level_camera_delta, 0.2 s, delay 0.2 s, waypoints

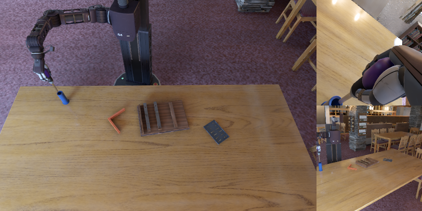R -630 905 750, 9 100 -1, -6 -1 -100, 22, tips 14 22 104, 19 56 105, 5 58 104, -8 36 47, -18 35 43. Base. Camera 1180, 1 85 52, 100 -2 0

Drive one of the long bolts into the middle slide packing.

R500498500500500501485t502516496i499493498m500494498r500500500l500500500
